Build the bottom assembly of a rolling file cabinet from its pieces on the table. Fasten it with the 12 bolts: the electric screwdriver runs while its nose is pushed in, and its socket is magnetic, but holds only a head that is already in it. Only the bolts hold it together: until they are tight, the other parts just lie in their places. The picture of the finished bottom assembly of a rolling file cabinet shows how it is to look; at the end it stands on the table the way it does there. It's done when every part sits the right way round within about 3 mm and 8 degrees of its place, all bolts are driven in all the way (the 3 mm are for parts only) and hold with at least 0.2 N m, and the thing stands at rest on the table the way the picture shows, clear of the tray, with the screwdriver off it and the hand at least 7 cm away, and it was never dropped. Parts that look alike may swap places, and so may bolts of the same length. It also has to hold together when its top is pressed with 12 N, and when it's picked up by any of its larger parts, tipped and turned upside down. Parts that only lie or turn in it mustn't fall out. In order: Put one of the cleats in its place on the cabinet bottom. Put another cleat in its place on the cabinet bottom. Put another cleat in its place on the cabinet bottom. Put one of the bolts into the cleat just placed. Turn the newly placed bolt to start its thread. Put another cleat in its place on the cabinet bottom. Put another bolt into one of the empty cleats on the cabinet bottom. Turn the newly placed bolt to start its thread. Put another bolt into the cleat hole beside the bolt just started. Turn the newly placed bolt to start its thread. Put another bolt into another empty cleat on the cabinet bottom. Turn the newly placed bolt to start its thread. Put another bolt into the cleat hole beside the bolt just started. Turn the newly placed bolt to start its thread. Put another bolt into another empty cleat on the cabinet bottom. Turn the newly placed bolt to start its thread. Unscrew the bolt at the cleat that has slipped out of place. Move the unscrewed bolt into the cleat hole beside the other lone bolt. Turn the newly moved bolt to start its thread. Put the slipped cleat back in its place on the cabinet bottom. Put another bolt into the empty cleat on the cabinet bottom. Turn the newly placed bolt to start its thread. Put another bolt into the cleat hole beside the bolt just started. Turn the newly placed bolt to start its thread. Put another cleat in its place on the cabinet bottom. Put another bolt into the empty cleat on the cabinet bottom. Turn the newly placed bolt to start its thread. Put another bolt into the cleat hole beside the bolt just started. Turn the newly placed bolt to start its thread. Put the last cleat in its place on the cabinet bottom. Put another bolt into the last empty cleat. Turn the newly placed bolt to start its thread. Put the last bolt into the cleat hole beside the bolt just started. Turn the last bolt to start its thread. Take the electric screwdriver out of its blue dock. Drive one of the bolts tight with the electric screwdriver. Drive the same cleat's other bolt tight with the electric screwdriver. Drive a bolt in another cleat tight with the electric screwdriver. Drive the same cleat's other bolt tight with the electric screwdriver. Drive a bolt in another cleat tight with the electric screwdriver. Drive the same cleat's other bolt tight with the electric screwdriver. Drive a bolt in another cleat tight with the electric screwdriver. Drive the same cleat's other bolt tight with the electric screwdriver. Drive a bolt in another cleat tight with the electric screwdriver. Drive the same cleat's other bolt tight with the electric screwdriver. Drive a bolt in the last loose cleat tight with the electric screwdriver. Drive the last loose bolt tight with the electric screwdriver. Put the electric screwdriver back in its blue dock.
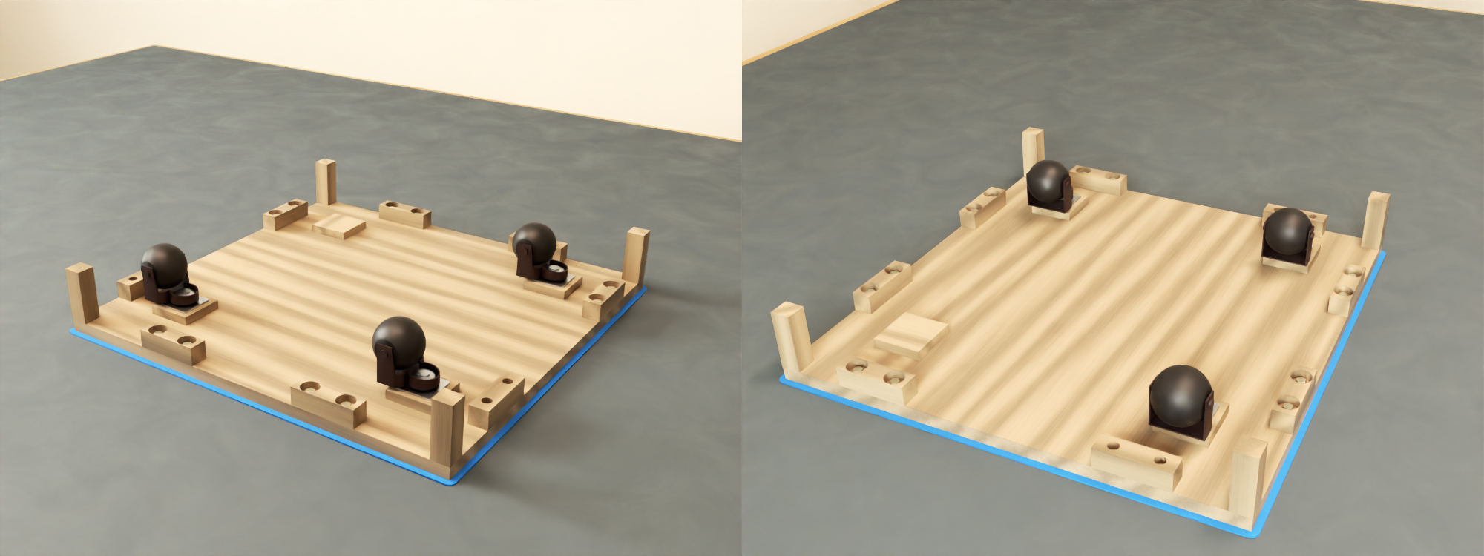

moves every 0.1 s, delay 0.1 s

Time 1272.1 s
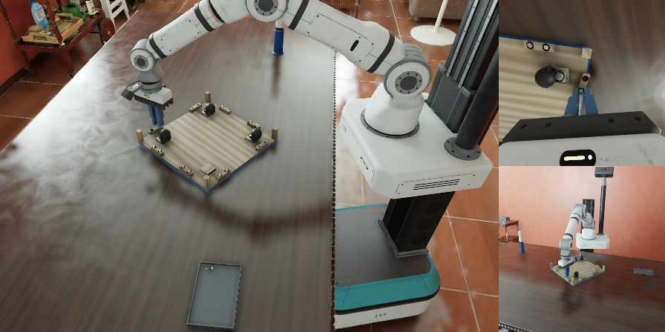C543 R431686497500600500413500549010e512584488

hold
R500501500500500500497
R500501500500500500497
hold
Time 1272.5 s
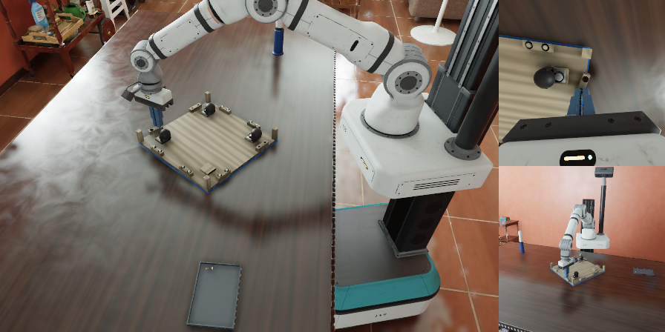C543 R431687497500600500413500549000e512584488

R500501500
hold
R501501500
hold
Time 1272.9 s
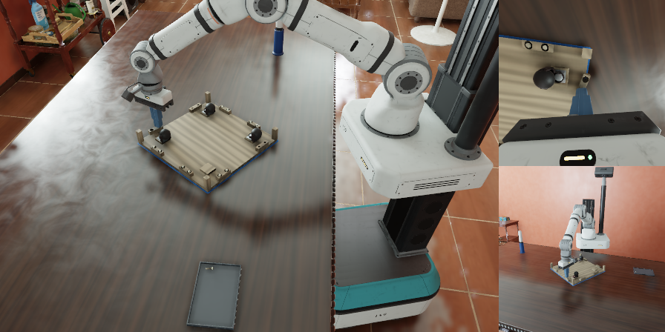C543 R431687497500600500413500549000e512584488

R500500500
hold
hold
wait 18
R501501500
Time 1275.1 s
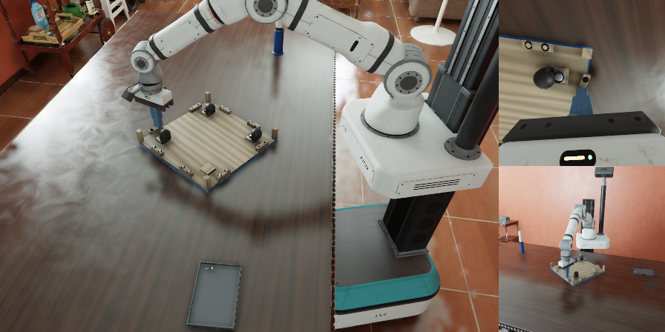C543 R431687497500600500413500549000e512584488

R501502500
R501502499
R501503499500493500500
R501503499500475500500
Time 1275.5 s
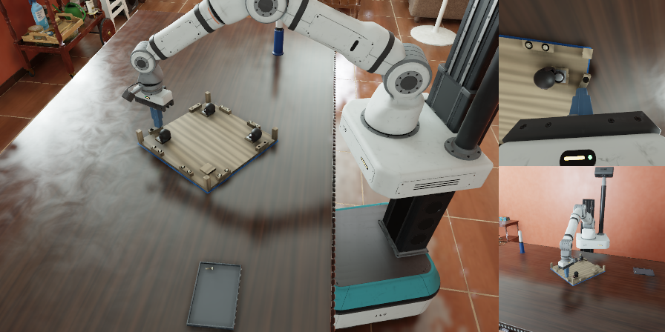C543 R431687497500600500412500548000e512584488

R501503500500460500500
R501503500500453500500
R501503500500452499500
R501503500500452499500
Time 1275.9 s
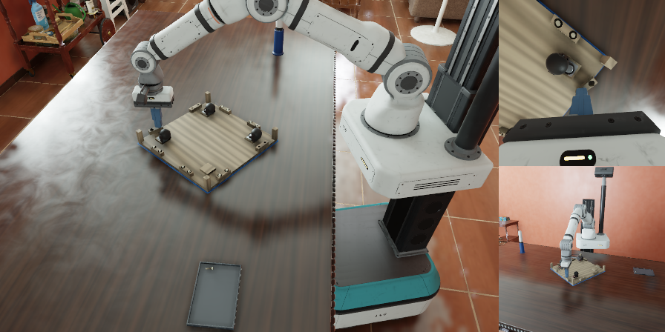C543 R430687497500600500401500484000e512584488

R501503500500452500500
R501503501500452500500
R501503501500453500500
R501503500500453500500
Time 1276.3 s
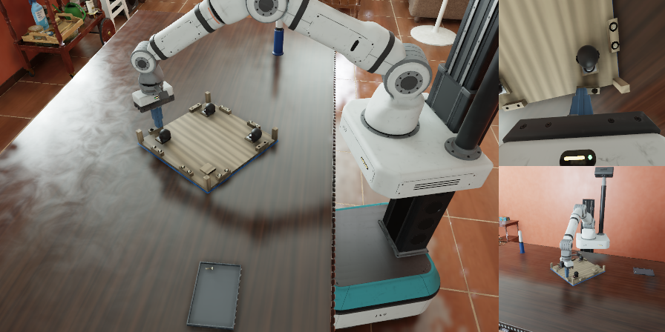C543 R430687497500600500434500424000e512584488

R501503500500459500500
R501503500500477499500
R501503500500501499500
R500503500500527500500
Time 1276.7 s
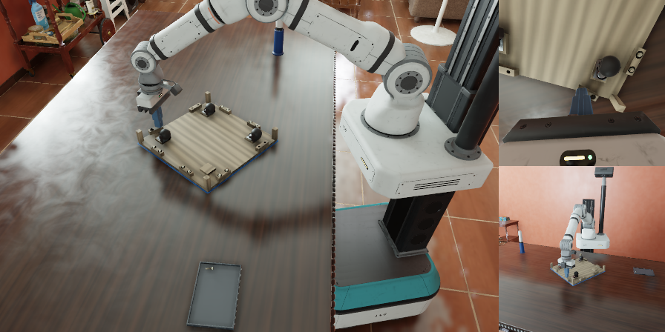C543 R430687497500600500463500407000e512584488

R500503500500545500500
R500503500500552500500
R501503500500553499500
R501503500500553499500
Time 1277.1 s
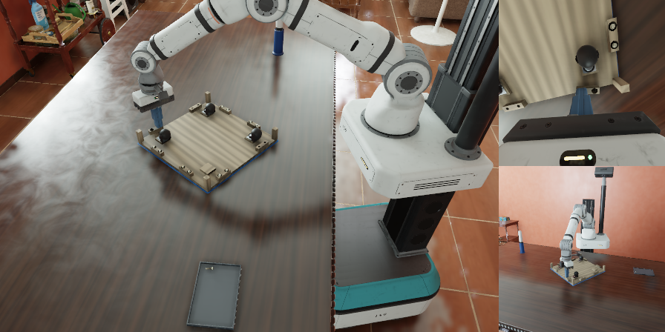C543 R430687497500600500416500445000e512584488

R501503500500553500500
R500502500500553500500
R500502500500553499500
R500502500500553499500
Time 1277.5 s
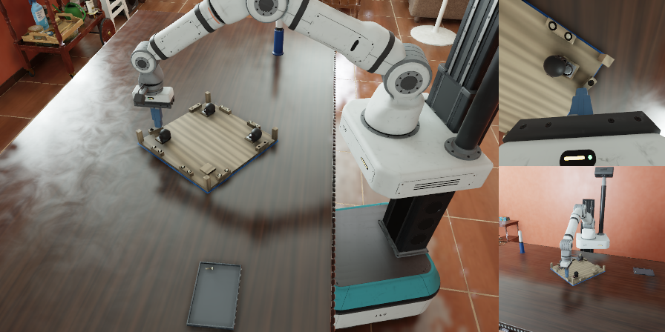C543 R431687497500600499404500529000e512584488

R501502500500553500500
R501503500500553500500
R501503500500553500500
R501503500500553499500
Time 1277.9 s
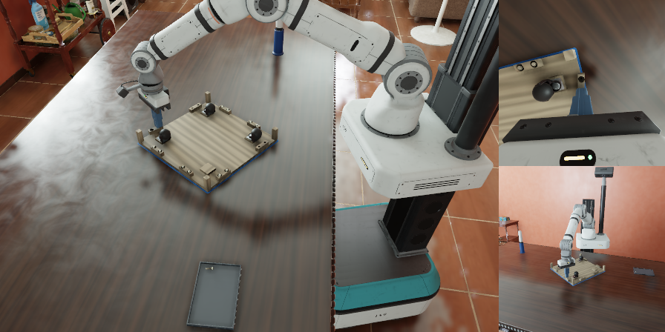C543 R431687497499600500452500588000e512584488

R501503500500553499500
R501503499500553500500
R500503499500553500500
R500503499499553500500
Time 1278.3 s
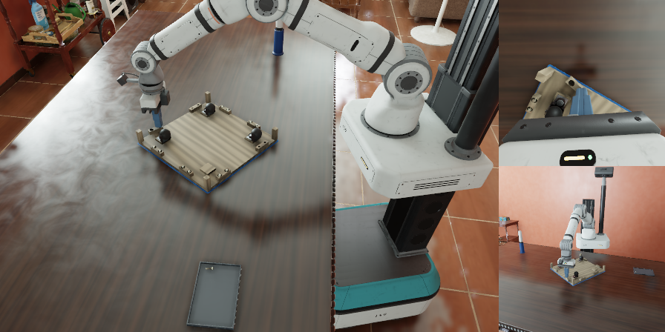C543 R431687497499600500518500598000e512584488

R500503499499553500500
R500503499500553500500
R500503499500553500500
R500503499500553500500
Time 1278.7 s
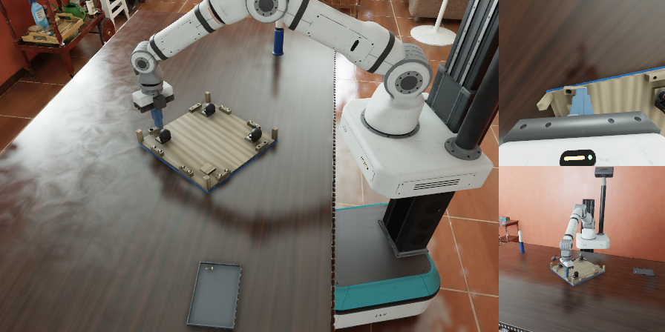C543 R431687496499600500587501549000e512584487

R501503500499553500500
R500502500499553500500
R500502500500553500500
R500502499500553500500
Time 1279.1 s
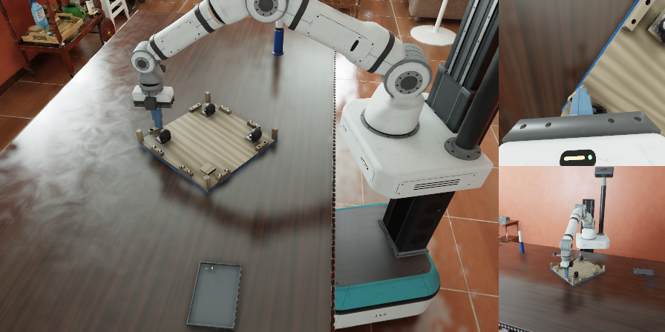C543 R431687496499600500599501484000e512584488

R500502499500553500500
R500502500500553500500
R500502500500553500500
R500502500500553500500
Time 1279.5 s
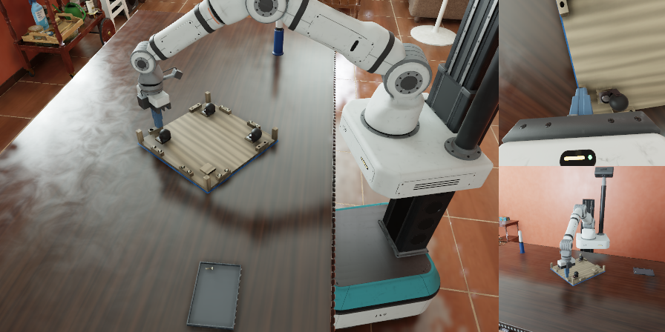C543 R430687496500600500559501419000e512584487

R500502500500545500500
R500502500500525500500
hold
hold
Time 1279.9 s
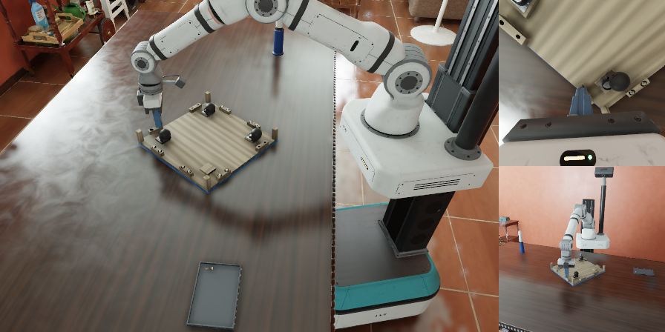C543 R430687497500600500512500401000e512584488

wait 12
R500501500
R500499500500501500514
hold
hold
hold
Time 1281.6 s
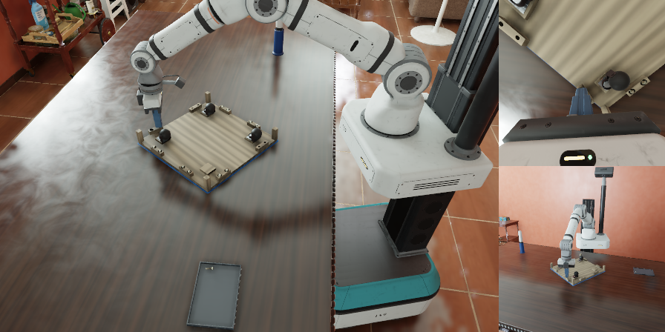C543 R430687497500600500511500401002e512584488

hold
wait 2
R501501500
R501503500
hold
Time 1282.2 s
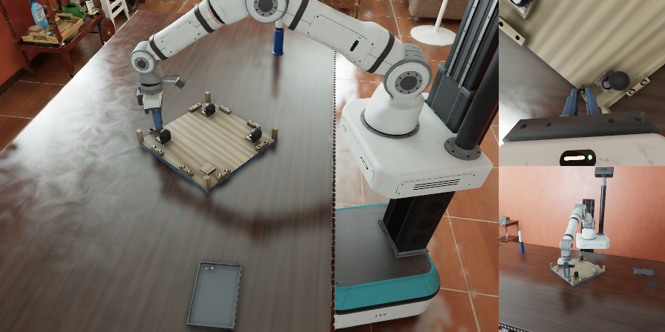C543 R430687497500600500511500401014e512584488

hold
R500500500500500500495
hold
R500500500500500500495
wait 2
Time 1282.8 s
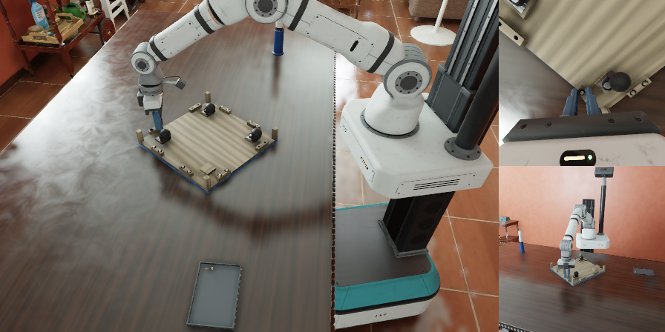C543 R430688497500600500511500401014e512584488

hold
R501499500500500500497
hold
hold
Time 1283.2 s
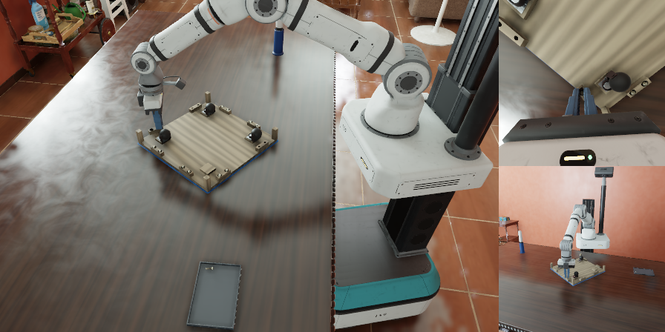C543 R430688497500600500511500401006e512584488

R500500500
hold
R500500500500500500497
hold
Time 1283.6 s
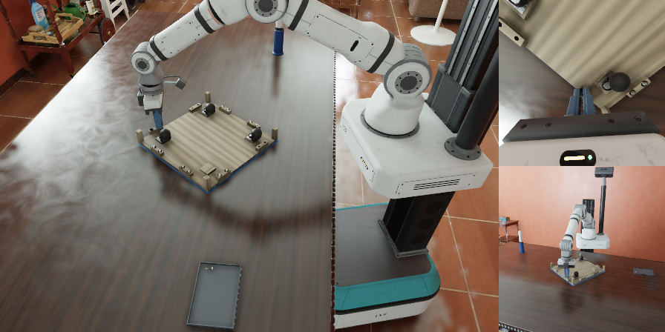C543 R430688497500600500511500401005e512584488

hold
R500500500500500500504
hold
hold
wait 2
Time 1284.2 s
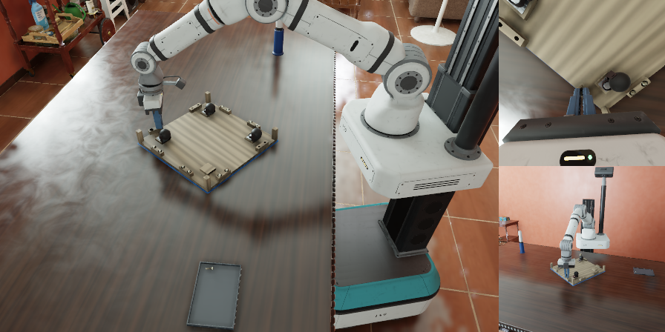C543 R430688497500600500511500401005e512584488

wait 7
R500499500
hold
R500498500
hold
R500500500
hold
hold
hold
hold
hold
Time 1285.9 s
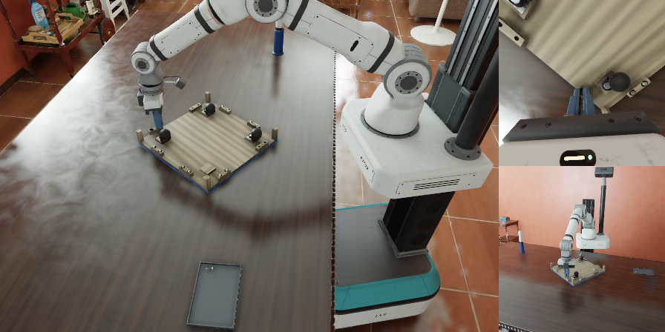C543 R430688496500600500511500401005e512584488

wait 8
R500499500500500500515
R500499500500500500508
hold
hold
R500500500
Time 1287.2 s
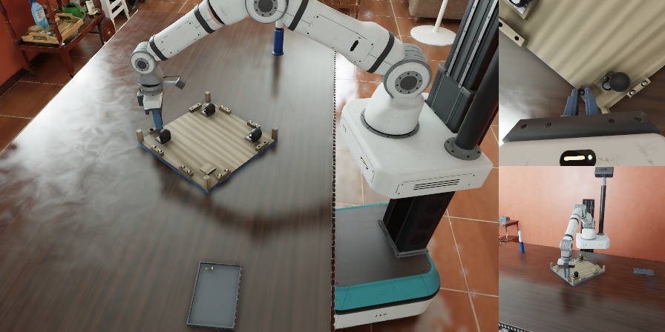C543 R430688496500600500511500401013e512584488

R500499500
R500498500
R500496500
R500494500
R500494500
